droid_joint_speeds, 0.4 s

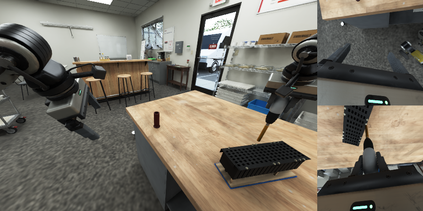R joints 127 42 -117 80 -87 83 -116, 569 -317 297, 36 -22 -91, 52 86 0, 34. L joints 97 76 -58 134 -83 103 -1, 347 280 290, 42 0 -91, -78 -51 -36, 108. Torso joints 333. Base. Camera 129 22 476, 87 22 -45, 24 -97 0

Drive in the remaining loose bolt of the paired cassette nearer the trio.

[-0.03, 0.01, -0.01, 0.04, -0.03, -0.04, 0.03, 0.78, 0.00, 0.00, 0.00, 0.00, 0.00, 0.00, 0.00, 0.02, 0.000, 0.000, 0.000, 0.000]
